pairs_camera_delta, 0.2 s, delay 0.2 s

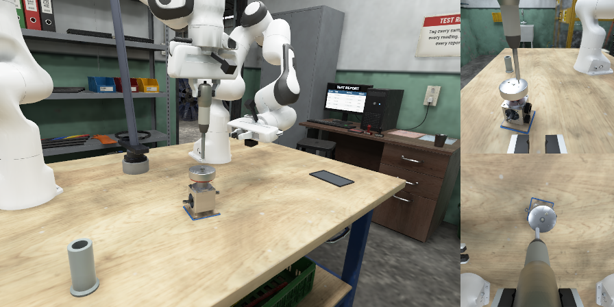R -67 -161 713, -5 96 29, -75 15 -64, 37. L 24 -59 899, -75 31 -59, -66 -24 71, 14. Camera 389, 5 -96 -28

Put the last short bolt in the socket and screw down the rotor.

R: position x=-1 y=+5 z=-2 rotation rx=-0.3 ry=+0.0 rz=+0.0 grip=-10 | L: position x=+0 y=+0 z=+0 rotation rx=-0.1 ry=+0.0 rz=+0.1
